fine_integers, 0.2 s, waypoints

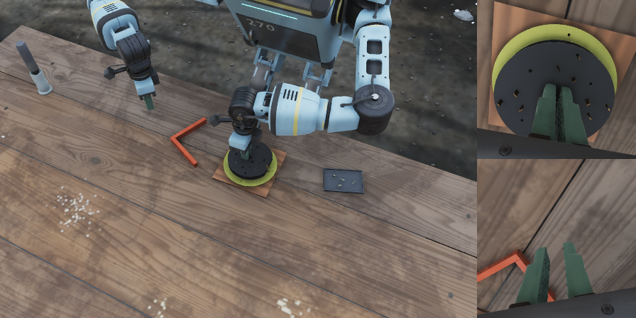R 470 -260 112, 0 0 -100, -69 -73 0, 17. L 481 71 58, 0 1 -100, -100 -3 0, 5. Base. Camera 1141 399 1068, -51 -27 -82, -44 90 -3
46986,-25966,11223,29167,-11563,-8,1710,48142,7108,5792,-22535,21827,163,465,0,0,0

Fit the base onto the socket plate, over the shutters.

46960,-25869,11204,29216,-11583,4,1654,48185,7018,5392,-22514,21790,279,0,-2,46,1
